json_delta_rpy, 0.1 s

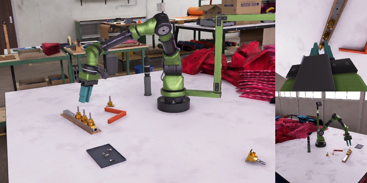R 352 -311 131, 22 -19 -96, -97 3 -23, 22. Camera 1450 399 540, -89 -36 -29, -37 93 -4

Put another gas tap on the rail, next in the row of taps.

{"arm": {"position": {"x": 16.1, "y": 15.7, "z": 5.7}, "rotation": {"roll": 0.9, "pitch": -0.4, "yaw": -0.3}}}
